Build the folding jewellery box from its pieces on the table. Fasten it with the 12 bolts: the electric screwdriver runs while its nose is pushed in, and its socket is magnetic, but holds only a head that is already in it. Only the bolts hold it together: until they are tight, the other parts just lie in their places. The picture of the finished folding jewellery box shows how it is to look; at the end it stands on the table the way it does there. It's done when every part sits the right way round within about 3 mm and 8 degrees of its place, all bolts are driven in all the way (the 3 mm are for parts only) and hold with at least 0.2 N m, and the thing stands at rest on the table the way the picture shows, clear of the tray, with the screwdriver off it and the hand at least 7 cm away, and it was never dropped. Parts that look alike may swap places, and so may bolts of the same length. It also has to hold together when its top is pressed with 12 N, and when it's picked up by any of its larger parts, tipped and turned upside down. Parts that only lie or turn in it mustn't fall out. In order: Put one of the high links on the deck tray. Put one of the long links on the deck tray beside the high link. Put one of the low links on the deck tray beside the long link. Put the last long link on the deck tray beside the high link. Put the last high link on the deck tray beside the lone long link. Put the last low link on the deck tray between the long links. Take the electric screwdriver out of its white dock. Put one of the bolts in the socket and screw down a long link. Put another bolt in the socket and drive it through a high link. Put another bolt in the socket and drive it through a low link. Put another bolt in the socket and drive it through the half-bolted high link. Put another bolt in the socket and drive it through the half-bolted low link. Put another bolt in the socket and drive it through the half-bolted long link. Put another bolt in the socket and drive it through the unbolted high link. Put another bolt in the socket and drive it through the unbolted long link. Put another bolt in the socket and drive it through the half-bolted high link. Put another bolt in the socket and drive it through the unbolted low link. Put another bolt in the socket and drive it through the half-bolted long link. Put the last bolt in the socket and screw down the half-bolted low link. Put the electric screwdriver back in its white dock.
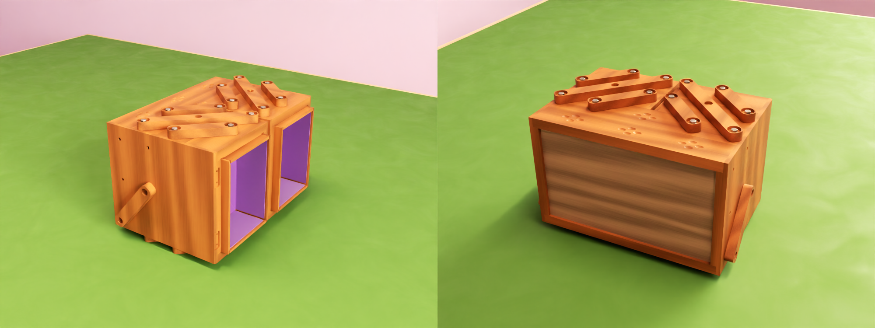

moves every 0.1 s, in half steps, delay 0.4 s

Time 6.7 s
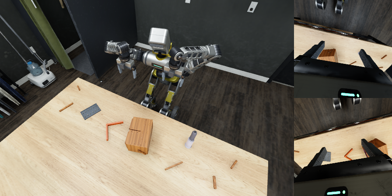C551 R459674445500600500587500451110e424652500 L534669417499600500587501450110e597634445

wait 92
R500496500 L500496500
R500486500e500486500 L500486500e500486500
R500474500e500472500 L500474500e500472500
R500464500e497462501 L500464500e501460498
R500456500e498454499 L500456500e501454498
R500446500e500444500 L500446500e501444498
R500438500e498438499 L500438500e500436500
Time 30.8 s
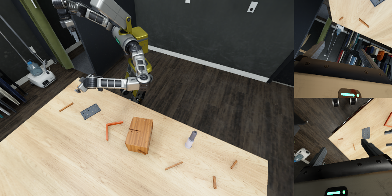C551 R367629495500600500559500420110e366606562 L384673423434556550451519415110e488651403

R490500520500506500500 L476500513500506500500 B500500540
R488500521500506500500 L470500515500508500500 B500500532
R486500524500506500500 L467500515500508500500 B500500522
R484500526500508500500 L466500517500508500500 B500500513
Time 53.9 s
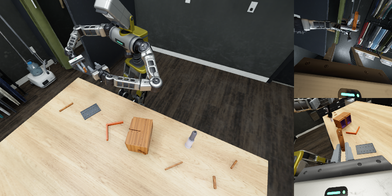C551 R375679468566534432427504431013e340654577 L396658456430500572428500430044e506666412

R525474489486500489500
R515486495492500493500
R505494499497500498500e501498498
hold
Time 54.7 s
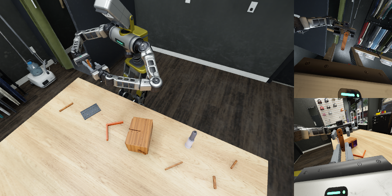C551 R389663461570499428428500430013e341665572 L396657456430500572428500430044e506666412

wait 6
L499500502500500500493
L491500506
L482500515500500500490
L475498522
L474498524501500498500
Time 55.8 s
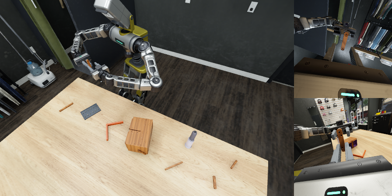C551 R390663461570500428428500430013e341664572 L396658456430500572428500430044e506665412

L479498520
L486498512
L491500506
hold
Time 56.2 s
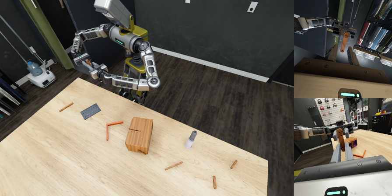C551 R390663461570500428428500430013e341664572 L393657459430500572428500430030e502666412

L500500500
L500500500500500500470
hold
L500500500
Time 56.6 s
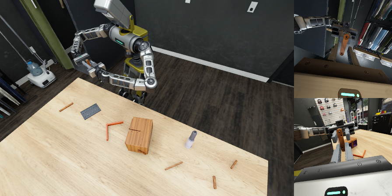C551 R390663461570500428428500430013e341664572 L389657462430500572428501430030e498666411

hold
hold
hold
hold
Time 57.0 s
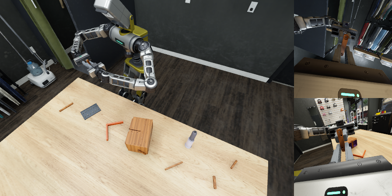C551 R390663461570500428428500430013e341664572 L389657462430500572428501430013e498666411

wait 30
R500500500500500500527
hold
hold
hold
hold
hold
hold
R494500506
R486502515
R472502530505500499500
R459504545511500497506
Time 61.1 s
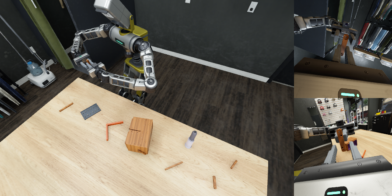C551 R390663461570500428428500430040e341664572 L389657462430500572428501430013e498666411

R454508549527502493500 L506500494
R459514545549504488503 L514500485
R466516540562506486500 L530504466498500499500
R467516539565510485503 L546510446495500497500
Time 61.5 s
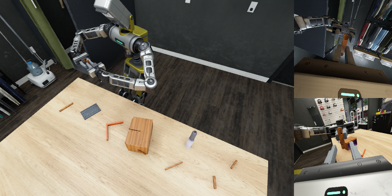C551 R386663465570501428428502430040e342664576 L389657462430500572428501430013e498666411

R467518539564516487500 L556516434487502490500
R468520537564520487503 L562520425480502483500
R468520537564522487500 L564522422475500480500
R467520539563526489500 L564524422471500478500
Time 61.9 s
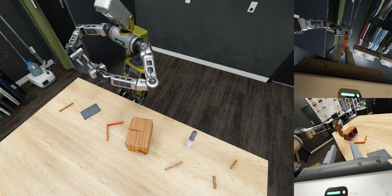C551 R377666475568519429427529437045e343654586 L392658458430501572428501430013e502665412

R466520540561530492500 L564526422470502477500
R466522540558534493504 L565528423470502477500
R466522540557538495500e506474506 L565532420470502477500
R465520542556540496500 L564536417471502475500
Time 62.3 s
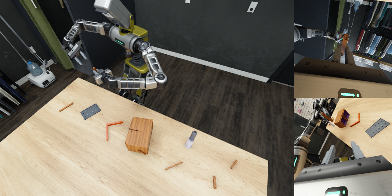C551 R370670483562545436425559470050e344647590 L406662442431518571428499430013e515659413

R464518541552542499500 L567536416471502475500
R466520540549544499500 L568534418471502475500
R468522541548546501500 L568532418471504475500e503484502
R468522541548548506505 L567534416471504475500
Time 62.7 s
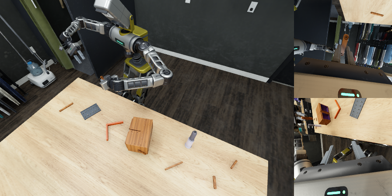C551 R362675492550569447427566518054e345641592 L420668425437544564427496432013e522654415

R467524543544550508500 L566536418471504475500
R467522543540552510500 L567538416471504475500
R468518541538554514497 L567538416469504474500
R469516540535554516500 L567540416469504474500
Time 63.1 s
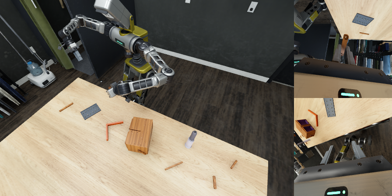C551 R354679501535586463441551563054e346637593 L436675407449567553425495434013e524651416

R471514536530548516500 L565540415471504475500
R475512529524540514500 L564542417471504475500
R482510522516530512500 L563544419471504475500
R487508513511520509500 L560544420471504475500
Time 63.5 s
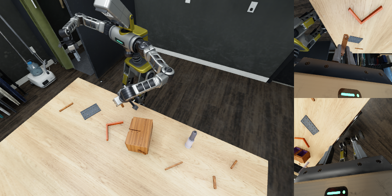C551 R347684511516597482470522593058e346635592 L451683389464585538422495437013e523650416

R491504506506510506500 L556548422472504476500
L554552425474504477500
L545556441481502481500
L529558459489502491500
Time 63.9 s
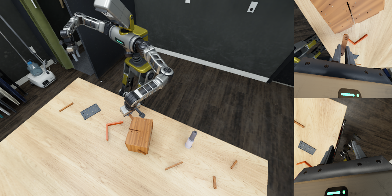C551 R342687517502600497499503600056e346633591 L465692371481596519420497440013e522650415

L514550476495502497500
L506534490497500498500
L501518498
hold
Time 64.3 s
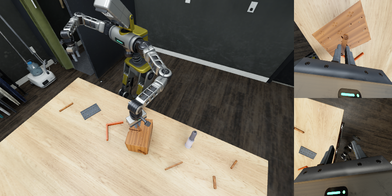C551 R340687518499600500504501600056e346633590 L477703356498600503418500442013e519652414

hold
hold
hold
hold
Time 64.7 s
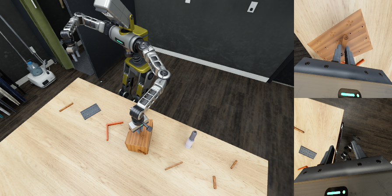C551 R341687518500600499504501600056e346633590 L479711353499600500418500443013e518654414

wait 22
L498502499
L497506493500502500500
L495508490
L494508487501504498500
L492508486
L496506491
hold
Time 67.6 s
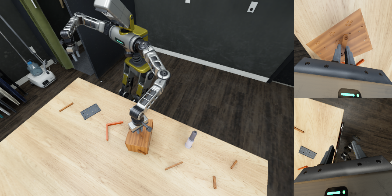C551 R341687518500600499504501600056e346633590 L479712353499600500418500443013e518654414

hold
hold
hold
hold
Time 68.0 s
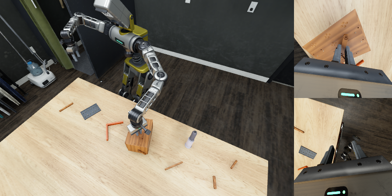C551 R340687518500600499504501600056e346633590 L478713350500600501417501445013e513655413

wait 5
L500502500
L500510500
L498514499
L498514499
L498510499
L500508500
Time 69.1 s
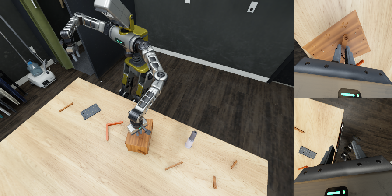C551 R341687518500600499504501600056e346633590 L478714350500600501417500444013e514655413

L499506502
L499506502
L497508501
hold
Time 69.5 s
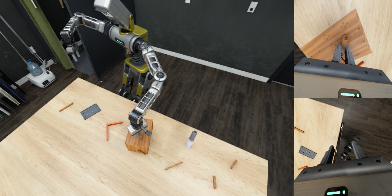C551 R341687518500600499504501600056e346633590 L478716350500600501417500444013e513656413

hold
hold
hold
hold
hold
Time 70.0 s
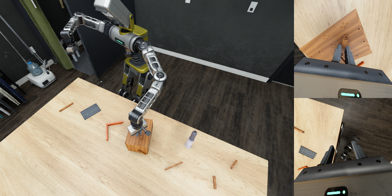C551 R341687518500600499504501600056e346633590 L478717350500600500417500444013e513656413

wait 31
L497506501502502501514
L497506501502502501506
L497504501
L500498500
L500490500
L500478500
L495460504
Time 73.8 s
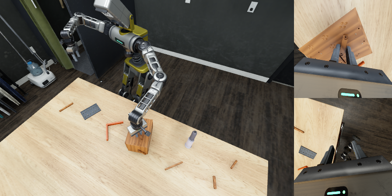C551 R340687518500600499504501600056e346633590 L477717350500600501416500445019e513656413

L486438512502500504500
L466428526505500510509
L443436545509498520500
L424448559513500524507
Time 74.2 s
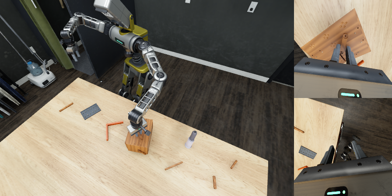C551 R340687518500600499504501600056e346633590 L477714350500600501417500445019e513656413

L418458567517500526500
L413466571517500529507
L413472574517500529500
L413478574516500528508
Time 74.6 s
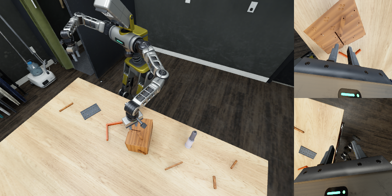C551 R340687518500600499504501600056e346633590 L468699358489599506417494444035e515652413

L409482574516500528500
L407486572518500527506
L409486574517500529500
L413488574516500528500e496508500
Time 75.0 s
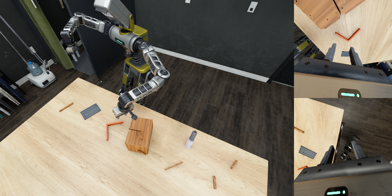C551 R341687518500600499504501600056e346633590 L449692373469594517419484443050e517652413

L416488573516500528500
L416486573517500529500
L417488571516500528500
L421488565514500527500
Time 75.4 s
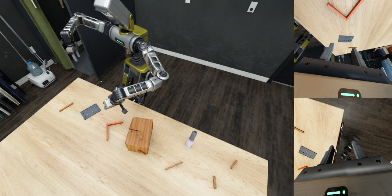C551 R340687518500600499504501600056e346633590 L429688389451582528424474441056e516655413

L432490555513500522500
L449494542510500518500
L468496530506500513500
L481496519503500507500
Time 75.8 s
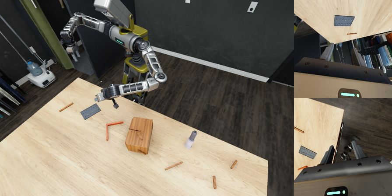C551 R341687518500600499504501600056e346633590 L411686404435567536430466437056e513658413

hold
hold
hold
hold
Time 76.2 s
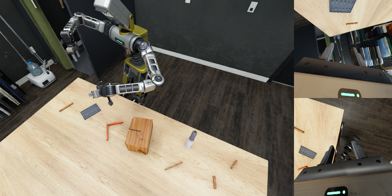C551 R341687518500600499504501600056e346633590 L401684413428556540434462435056e509662412

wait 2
R501500498 L503502499502498501500 B500500503
R502500492 L508500495 B500500511
R502500480500496500500 L520500491500496500500 B500500522
R504500470500492500500 L531500484500492500500 B500500533
R507500462500490500500 L538500483500490500500 B500500543
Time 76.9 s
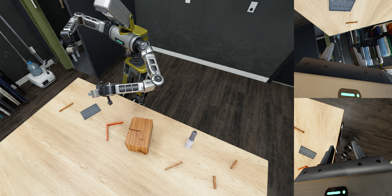C551 R341687518500600499504501600056e346633590 L400684413428556540434462435056e508662412

R509500461500492500500 L540500484500492500500 B500500552
R512500465500492500500 L538502488500492500500 B500500560
R511500470500492500500 L534502490500492500500 B500500566
R510500476500494500500 L529500494500494500500 B500500571
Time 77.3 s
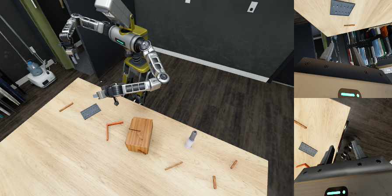C551 R342687507500600499494501600056e341632579 L412684408424556533441462429056e520661417

R508500479500494500500 L524498498500496500500 B500500575
R509500485 L519500500500496500500 B500500577
R508500491497498501500 L514500499 B500500577
R503500495 B500500576
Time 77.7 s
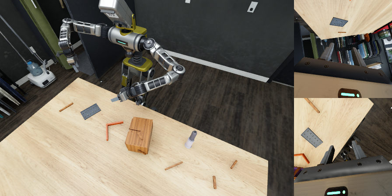C551 R352687479500600500470500595056e335630549 L443684399418556513460462416056e547659434

R498500499500500500500 L500500500 B500500573
R495500504 L494502499 B500500569
R492500509500502500500 L486500496500502500500 B500500563
R486500512500504500500 L480498495500504500500 B500500556
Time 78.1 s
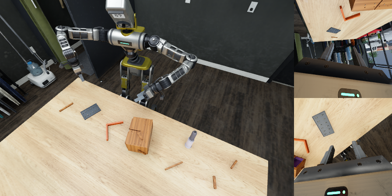C551 R370687452500600499446501584056e336629515 L479684399417556492484462409056e570657460

R479500515500506500500 L475500492500506500500 B500500547
R475500518500508500500 L470502489500508500500 B500500537
R471500520500508500500 L463500487500508500500 B500500527
R469500521500508500500 L462500486500508500500 B500500517
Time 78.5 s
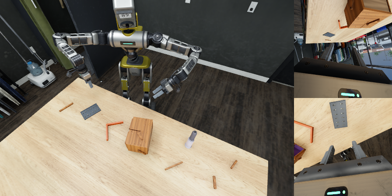C551 R389687435500600500430500571056e341629490 L506684406421555475503462408056e583658484

R468500523500510500500 L460500485500510500500
R470500522500510500500 L462500486500508500500
R476500516500506500500 L470500489500506500500
R488500509 L483500494
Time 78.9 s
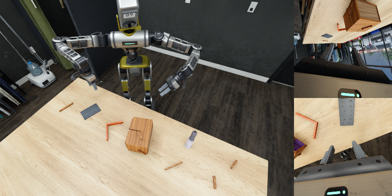C551 R395687430500600499425500567056e344631481 L514684409422555469509462408056e585660492

R495500504500502500500 L494500499500502500500
L498500499
hold
hold
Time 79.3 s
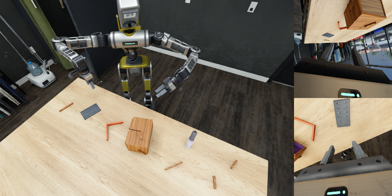C551 R390687433500600499429501570056e340633486 L507684407421555473504462408056e581663486

hold
hold
hold
hold
